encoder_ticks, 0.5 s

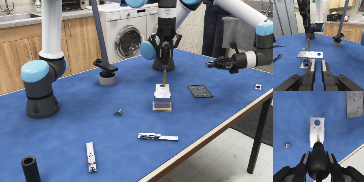R joints 38 10 90 100 90 -97, 416 33 271, 0 0 -100, 71 71 0, 35. L joints -10 37 80 37 56 6, 531 231 193, -70 -70 -15, -71 70 0, 12. Camera 1119 -760 592, -68 59 -44, 66 75 -1
2484,2163,3075,3190,3070,948,35,1930,2470,2954,2469,2680,2113,12

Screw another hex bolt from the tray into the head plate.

2483,2165,3085,3203,3070,947,25,1930,2470,2954,2469,2680,2113,12
